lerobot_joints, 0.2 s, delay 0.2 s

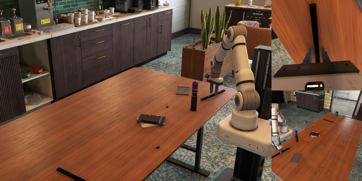R joints 131 31 110 0 39 -124, -269 -376 27, 0 0 -100, -13 -99 0, 29. Torso joints 380. Base. Camera 1685 611 930, -69 -62 -39, -67 74 0
{"j1.pos": 131.3, "j2.pos": 30.8, "j3.pos": 110.2, "j4.pos": 0.0, "j5.pos": 38.8, "j6.pos": -123.6, "grip.pos": 27, "t1.pos": 380.0, "forward.pos": 0.0, "left.pos": 0.0, "turn_left.pos": 0.0}

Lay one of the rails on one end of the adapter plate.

{"j1.pos": 131.2, "j2.pos": 32.0, "j3.pos": 110.6, "j4.pos": 0.0, "j5.pos": 37.3, "j6.pos": -123.5, "grip.pos": 27, "t1.pos": 380.0, "forward.pos": 0.0, "left.pos": 0.0, "turn_left.pos": 0.0}
